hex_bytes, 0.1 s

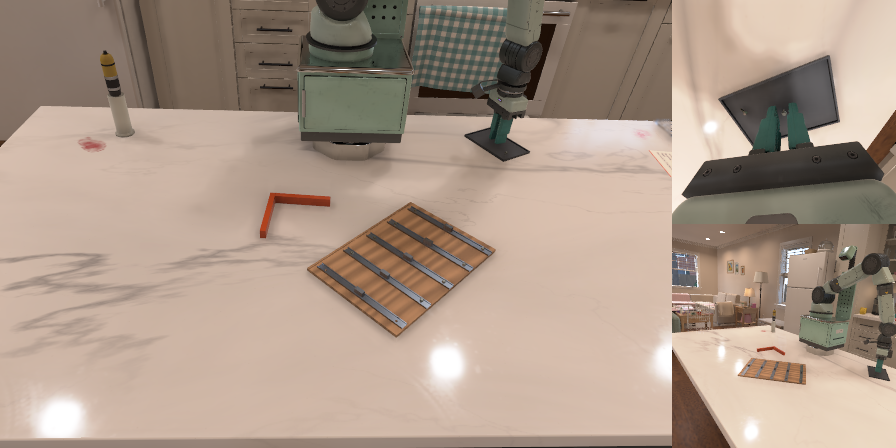R 456 625 1174, 1 100 0, -34 0 94, 16. Camera 649, 3 62 78, 100 -4 0

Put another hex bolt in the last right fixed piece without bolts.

80A8028007FD7FE71ED5B
